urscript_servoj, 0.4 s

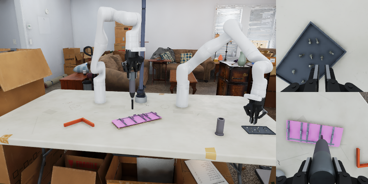R joints 43 26 2 72 -1 82 4, 431 -1 310, 0 0 -100, 71 -71 0, 37. L joints -60 47 -20 89 20 48 78, 410 715 58, 0 0 -100, -72 -70 0, 10. Camera 1583 190 542, -95 -13 -28, -13 99 0
servoj([0.7505, 0.4541, 0.0406, 1.2616, -0.0123, 1.4262, 0.0709]) # right
rq_move(144) # right
servoj([-1.0450, 0.8150, -0.3534, 1.5566, 0.3442, 0.8313, 1.3636]) # left
rq_move(226) # left

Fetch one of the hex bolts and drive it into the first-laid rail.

servoj([0.7507, 0.4534, 0.0407, 1.2578, -0.0121, 1.4304, 0.0706]) # right
rq_move(255) # right
servoj([-1.0421, 0.8212, -0.3496, 1.5591, 0.3471, 0.8224, 1.3601]) # left
